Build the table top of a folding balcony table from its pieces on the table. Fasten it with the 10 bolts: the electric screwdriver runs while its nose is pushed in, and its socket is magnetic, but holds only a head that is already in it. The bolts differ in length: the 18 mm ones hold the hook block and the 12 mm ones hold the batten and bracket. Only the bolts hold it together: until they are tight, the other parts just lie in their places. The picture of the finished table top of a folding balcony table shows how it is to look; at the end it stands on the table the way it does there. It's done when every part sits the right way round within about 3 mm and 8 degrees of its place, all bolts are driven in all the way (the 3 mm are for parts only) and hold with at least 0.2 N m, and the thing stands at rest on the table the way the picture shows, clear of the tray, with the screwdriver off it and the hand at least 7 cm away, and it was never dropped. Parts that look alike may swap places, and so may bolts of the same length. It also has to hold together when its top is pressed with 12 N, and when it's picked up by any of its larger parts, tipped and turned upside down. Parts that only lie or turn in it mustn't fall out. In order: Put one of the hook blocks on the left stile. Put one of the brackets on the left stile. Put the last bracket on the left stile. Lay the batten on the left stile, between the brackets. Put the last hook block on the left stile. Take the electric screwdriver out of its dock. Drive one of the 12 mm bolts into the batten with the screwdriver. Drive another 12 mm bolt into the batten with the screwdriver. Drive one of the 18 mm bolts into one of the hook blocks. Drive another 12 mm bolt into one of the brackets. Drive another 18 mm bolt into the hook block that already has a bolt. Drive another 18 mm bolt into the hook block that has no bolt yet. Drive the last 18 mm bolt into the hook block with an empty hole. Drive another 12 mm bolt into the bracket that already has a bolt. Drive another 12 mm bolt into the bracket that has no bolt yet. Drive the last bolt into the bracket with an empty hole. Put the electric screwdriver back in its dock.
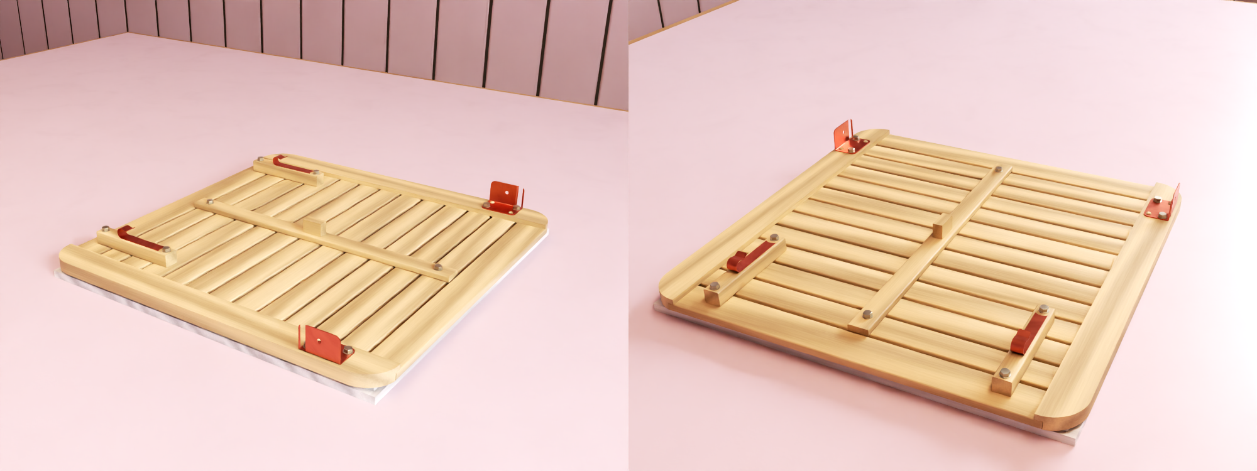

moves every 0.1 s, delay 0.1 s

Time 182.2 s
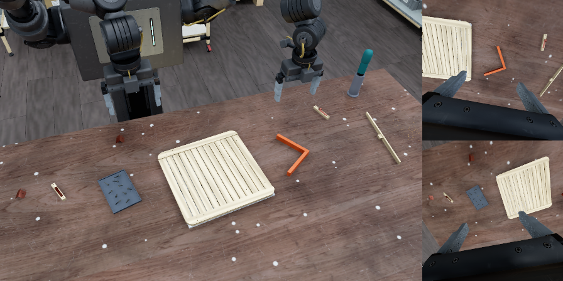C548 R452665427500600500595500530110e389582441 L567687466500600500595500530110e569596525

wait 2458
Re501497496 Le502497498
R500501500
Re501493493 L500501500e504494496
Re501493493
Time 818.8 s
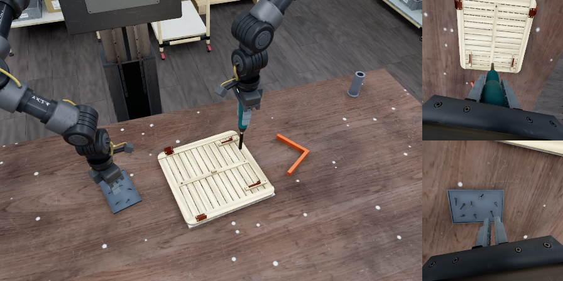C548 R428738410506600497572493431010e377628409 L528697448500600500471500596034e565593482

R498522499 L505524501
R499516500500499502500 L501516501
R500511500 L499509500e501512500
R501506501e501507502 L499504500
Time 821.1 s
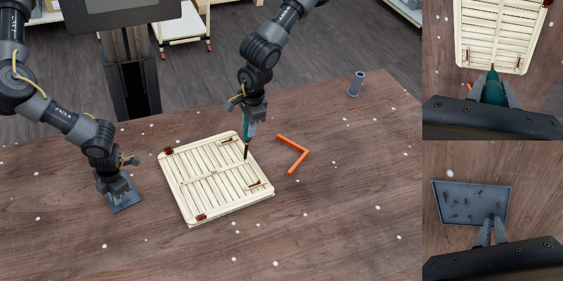C548 R427749409496600496575500434010e386636412 L532709449500600500468500595034e568605484

hold
hold
hold
hold
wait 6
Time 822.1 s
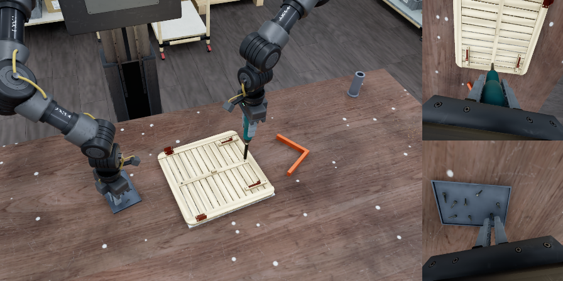C548 R427749409496600496575500434010e386636412 L532709449500600500468500595034e568605484

hold
hold
hold
hold
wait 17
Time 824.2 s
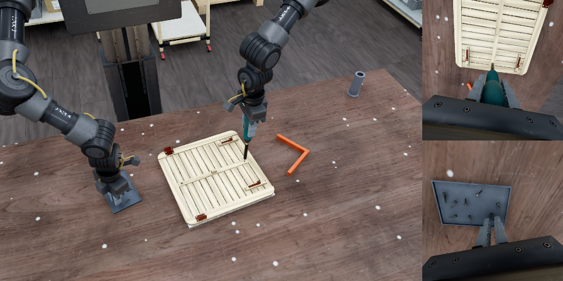C548 R427749409496600496575500434010e386636412 L532709449500600500468500595034e568605484

hold
hold
hold
hold
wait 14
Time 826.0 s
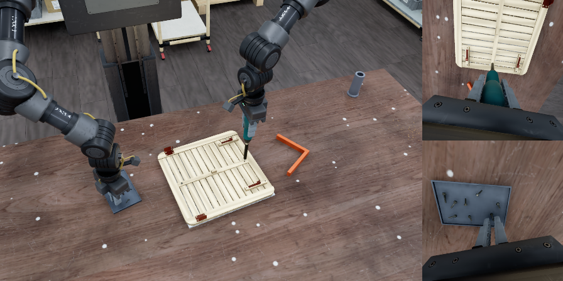C548 R427749409496600496575500434010e386636412 L532709449500600500468500595034e568605484

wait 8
R500501500
R499503499 L500501501
R499506499 L500503501
R500507499 L500505501
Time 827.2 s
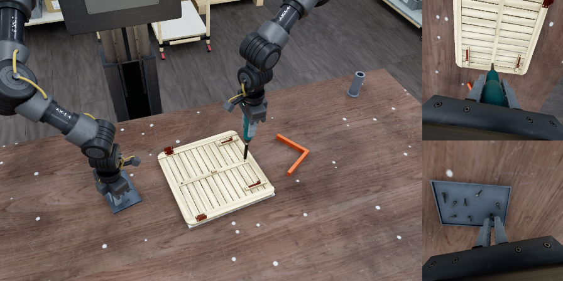C548 R427749409496600496575500434010e386636413 L532709449500600500468500595034e568605484

R500506500 L499506501
R500504500 L499505500
R499503500 L499504500
L500502500
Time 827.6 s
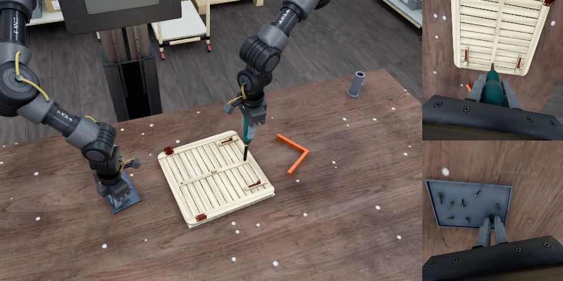C548 R427752409496600496575500434010e386638413 L532712449500600500468500595034e568607484

L500502500
hold
hold
hold
R500501500500500500497
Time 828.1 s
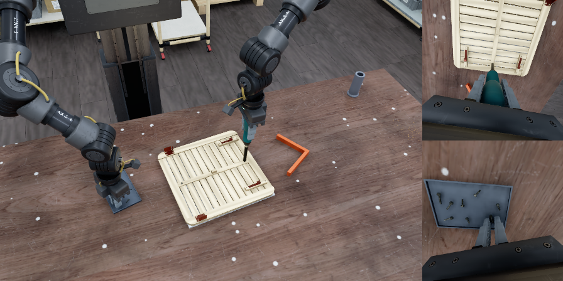C548 R427752409497600496575500434010e386638413 L532712449500600500468500595034e568607484

hold
hold
R500501500500500500497
hold
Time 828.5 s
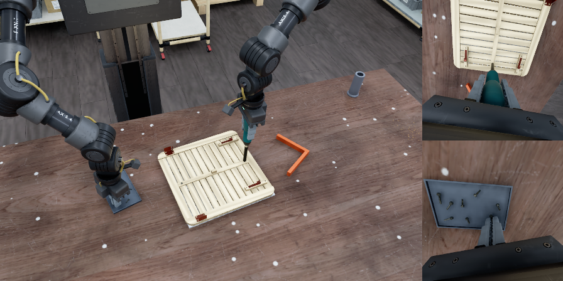C548 R427752409497600496575500434002e386638413 L532712449500600500468500595034e568607484

hold
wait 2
R500501500500500500504
hold
hold
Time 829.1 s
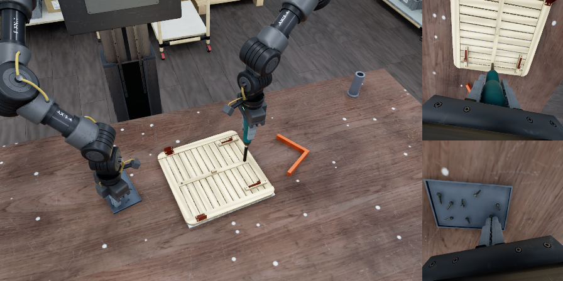C548 R427752409497600496575500434002e386638413 L532712449500600500468500595034e568607484

hold
hold
hold
hold
hold
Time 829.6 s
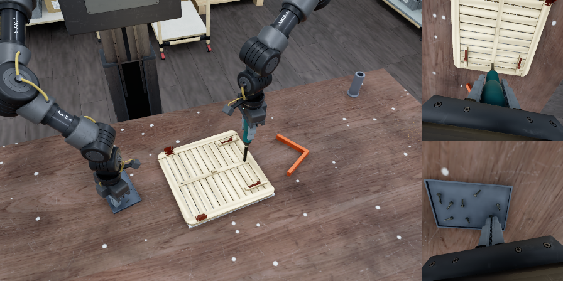C548 R427752409497600496575500434002e386638413 L532712449500600500468500595034e568607484

hold
hold
hold
hold
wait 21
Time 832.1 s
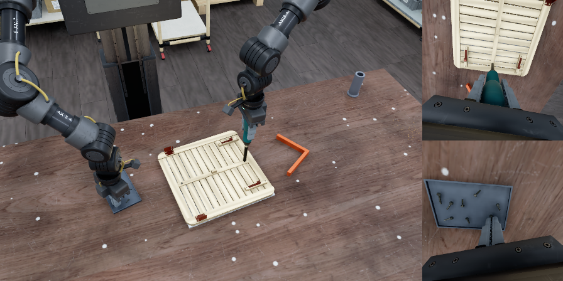C548 R427752409497600496575500434002e386638413 L532712449500600500468500595034e568607484

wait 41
R500497500 L500502500
R499491500 L500503500
R502482501501500498500 L500504500
R505475503504500496500 L500505500
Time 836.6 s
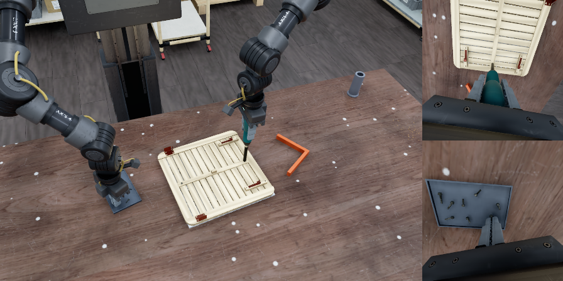C548 R427750409497600496575500434002e385636412 L532712449500600500468500595034e567608484

R510470507509501491500
R515468512515502486500 L500504500
R520469516520502480500 L500504500
R524473520522502477500
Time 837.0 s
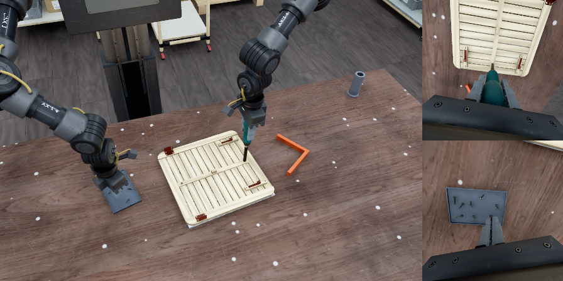C548 R431738412510599509574498433002e375630410 L532713449500600500468500595034e567608483

R526477521524502476500
R526479522524501476500 L500504500
R526481521525501476500
R526482521525502476500
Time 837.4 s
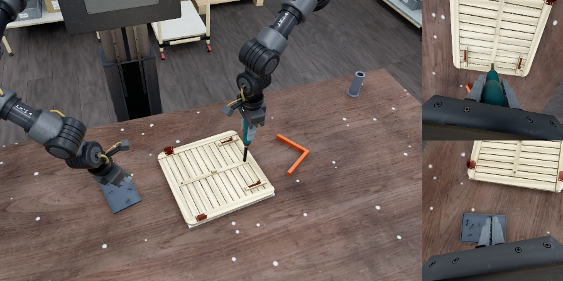C548 R439730419536587534572497431002e366632410 L531713449500600500468500595034e567608483

R527482522525502476500
R527482522524502476500
R528482522524501477500
R528483522523501478500
